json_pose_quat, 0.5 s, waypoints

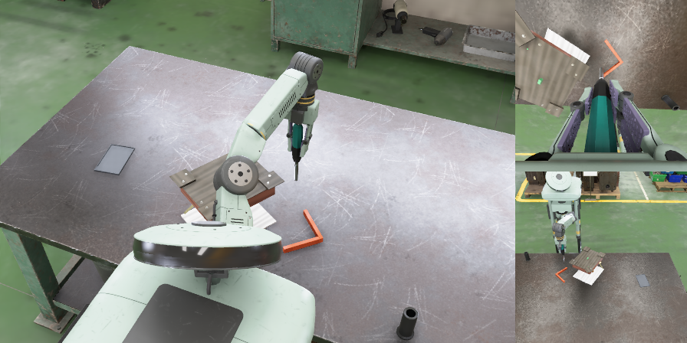R 808 66 342, -15 0 -99, 3 -100 -1, 27. Base. Camera -398 -333 1448, 67 29 -69, 39 -92 -1
{"arm": {"position": [0.808, 0.066, 0.342], "rotation": [0.003, -0.997, -0.015, 0.077], "gripper": 0.027}, "base": [0.000, 0.000, 0.000]}

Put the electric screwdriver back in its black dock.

{"arm": {"position": [0.709, -0.101, 0.304], "rotation": [0.065, -0.962, 0.258, 0.059], "gripper": 0.000}}
